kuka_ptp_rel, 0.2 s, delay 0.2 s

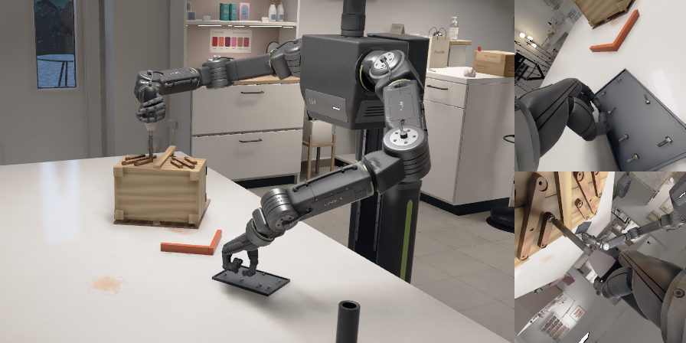R joints 60 61 -64 89 -33 51 8, 582 -191 289, 78 60 -18, -62 76 -19, 0, tips 13 40 102, 15 47 104, 5 29 98, -11 39 103, -24 39 91. L joints 45 55 -69 77 102 -42 -57, 521 286 21, 1 0 -100, -52 85 0, 3, tips 15 -28 90, 15 -51 91, 6 -36 62, -9 -34 56, -18 -32 50. Torso joints 744. Base. Camera 1152 1484 622, -47 -84 -26, -88 48 4

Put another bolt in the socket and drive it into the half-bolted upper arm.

L: PTP_REL {A1 -0.40, A2 0.04, A3 -0.11, A4 0.41, A5 -0.22, A6 0.36, A7 0.07}
